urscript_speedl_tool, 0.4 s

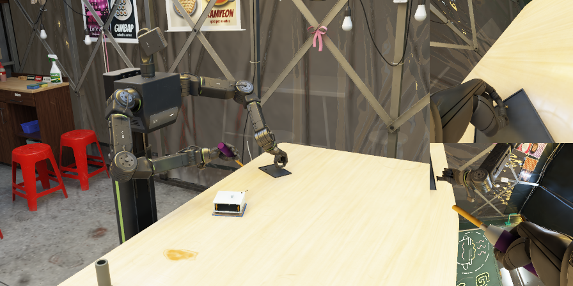R 66 651 1773, 84 36 -40, 54 -66 52, 0, tips 13 37 101, 18 41 104, 5 37 101, -10 40 102, -23 39 90. L 281 816 2058, 0 100 1, -81 1 -59, 0, tips 15 -34 90, 16 -44 91, 6 -37 54, -8 -35 48, -18 -34 44. Base. Camera 837, -1 31 95, 100 5 0

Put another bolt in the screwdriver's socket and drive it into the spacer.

speedl(in_tool([0.000, 0.000, 0.000, 0.00, 0.00, 0.00]), a=5) # right
rq_move(254) # right
set_thumb([0.000, 0.000, 0.000]) # right
set_index([0.000, 0.000, 0.000]) # right
set_middle([0.000, 0.000, 0.000]) # right
set_ring([0.000, 0.000, 0.000]) # right
set_little([0.000, 0.000, 0.000]) # right
speedl(in_tool([0.005, 0.031, -0.005, -0.07, 0.13, 0.16]), a=5) # left
rq_move(255) # left
set_thumb([0.000, 0.000, 0.000]) # left
set_index([0.000, 0.000, 0.000]) # left
set_middle([0.000, 0.000, 0.000]) # left
set_ring([0.000, 0.000, 0.000]) # left
set_little([0.000, 0.000, 0.000]) # left
set_base([0.000, 0.000, 0.000])
